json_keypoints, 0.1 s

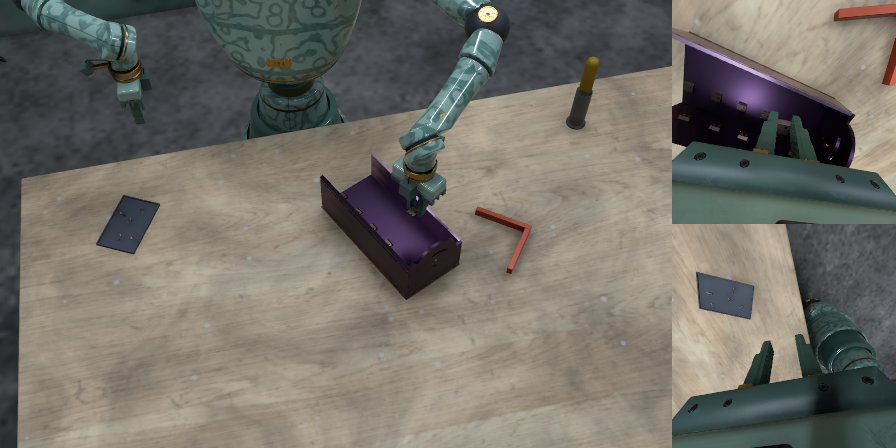R 338 -297 212, 0 0 -100, -98 -21 0, 32. L 524 330 132, 0 0 -100, 65 76 0, 18. Base. Camera 1641 265 1621, -58 -6 -81, -6 100 -3
{"right": {"points": [338.3, -297.0, 332.2, 363.5, -291.4, 212.2, 312.9, -302.4, 212.2]}, "left": {"points": [523.7, 330.3, 251.9, 536.1, 344.6, 131.8, 511.2, 315.2, 131.9]}, "base": [0.0, 0.0, 0.000]}

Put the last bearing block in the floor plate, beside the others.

{"right": {"points": [338.3, -297.1, 332.1, 363.4, -291.4, 212.1, 312.8, -302.4, 212.1]}, "left": {"points": [563.8, 318.6, 243.4, 575.7, 328.5, 123.5, 553.7, 308.5, 123.3]}, "base": [0.0, -0.2, 0.000]}
